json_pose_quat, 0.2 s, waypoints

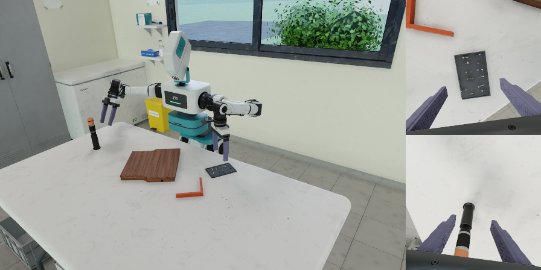R 515 -283 155, 49 1 -87, -2 100 0, 76. L 355 520 110, 0 0 -100, -48 -88 0, 116. Base. Camera 1435 1323 875, -68 -58 -44, -63 77 -4
{"right": {"position": [0.515, -0.283, 0.155], "rotation": [0.251, -0.007, 0.968, 0.002], "gripper": 0.076}, "left": {"position": [0.355, 0.520, 0.110], "rotation": [0.002, 0.969, -0.249, 0.001], "gripper": 0.116}, "base": [0.000, 0.000, 0.000]}

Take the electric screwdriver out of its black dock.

{"right": {"position": [0.531, -0.299, 0.159], "rotation": [0.274, -0.008, 0.962, 0.002]}}
